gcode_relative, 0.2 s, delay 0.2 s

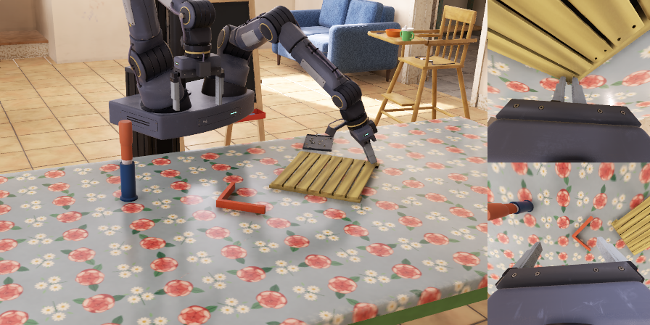R 433 -372 1022, 0 0 -100, 34 94 0, 110. L 670 146 791, 28 33 -90, -75 66 0, 12. Base. Camera 1514 -1470 1446, -60 72 -36, 76 65 2

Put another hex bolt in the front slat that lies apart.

T1 G91 G1 X0.0 Y0.0 Z0.0 A0.0 B0.0 C0.0 S110.0
T2 G91 G1 X-10.6 Y-0.5 Z16.8 A-2.1 B1.7 C-0.6 S16.1
